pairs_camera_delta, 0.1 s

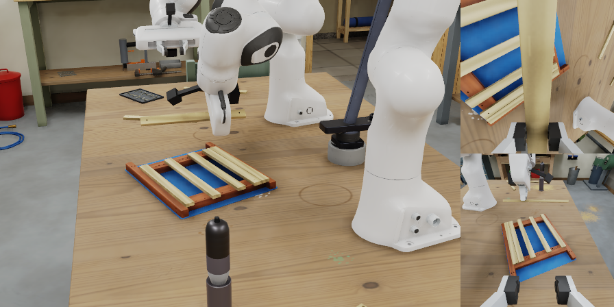R -158 -286 1553, 20 70 -68, -98 9 -19, 36. L -40 -95 1303, -10 58 81, -17 -81 56, 21. Camera 625, -2 -92 -40

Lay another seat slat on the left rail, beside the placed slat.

L: position x=-1 y=+3 z=+6 rotation rx=-2.5 ry=+6.7 rz=+8.5 grip=-21
